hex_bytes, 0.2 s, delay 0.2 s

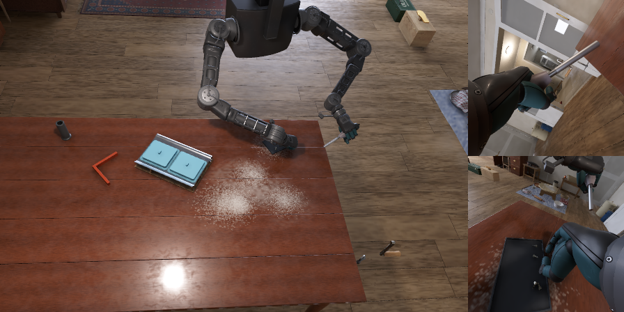R 386 1399 1120, -4 96 27, 99 0 12, 3, tips 17 34 106, 18 60 108, 6 43 74, -10 40 66. L 696 1300 1089, 55 72 -41, -3 51 86, 0, tips 36 -60 104, 19 -34 73, 5 -33 72, -9 -30 66. Base. Camera 1419, 6 80 59, 100 -8 0

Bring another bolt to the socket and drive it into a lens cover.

864814883800800800F80800800800800800800800800800800800800800800800800800800FFF800800800800800800800800800800800800800800800
